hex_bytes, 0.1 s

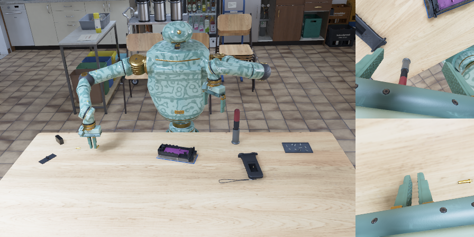R -509 1020 1565, 0 100 0, -100 0 4, 12. L 153 786 1539, 0 100 0, -64 0 77, 110. Base. Camera 1078, -2 48 87, 100 4 0

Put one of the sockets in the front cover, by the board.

7E07FA7FA8017FE81CE3A800800800800800800000800800800
